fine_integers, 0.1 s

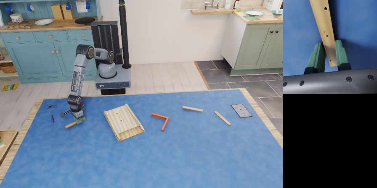R 527 -192 19, 4 -6 -100, -77 -64 1, 24. Base. Camera 1633 240 1085, -79 3 -61, 5 100 -3
52693,-19249,1898,28092,-13070,933,2414,0,0,0

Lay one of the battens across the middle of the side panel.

52684,-19250,1924,28089,-13082,916,0,0,0,0
